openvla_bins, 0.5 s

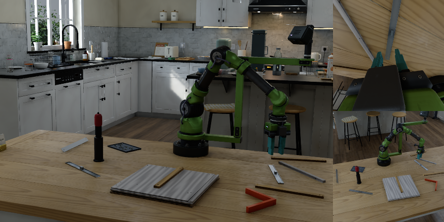R 457 168 1810, -2 98 19, -96 3 -26, 37. Camera 1327, 2 -98 -18

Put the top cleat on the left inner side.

162 137 190 128 104 123 99
